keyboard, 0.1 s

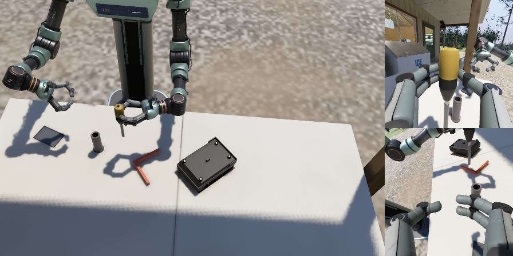R -417 1182 973, 82 57 4, -11 22 -97, 24, tips 0 -21 129, 12 20 130, -12 20 131. L -198 1123 871, -94 -9 -32, -32 0 95, 30, tips 0 23 144, 12 -24 146, -12 -24 146. Base. Camera 2164, 6 81 59, 100 -7 0

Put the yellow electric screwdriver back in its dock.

L> a23 r1 w1 e2 x15
